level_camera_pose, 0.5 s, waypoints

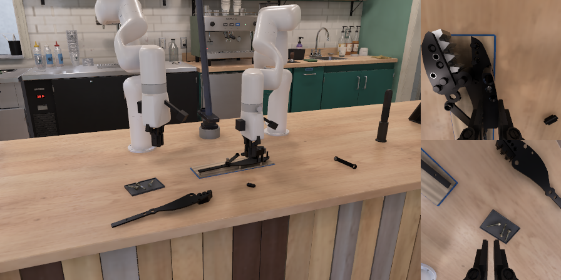R -173 339 1012, 0 100 0, -38 0 -92, 8. L 143 432 1149, 0 100 0, 39 0 -92, 18. Camera 1268, 0 32 95, 100 1 0
R457585503500600500462500408008 L536608537500600500539500408018

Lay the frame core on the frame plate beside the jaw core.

R457585503500600500462500408009 L536608537500600500539500408006
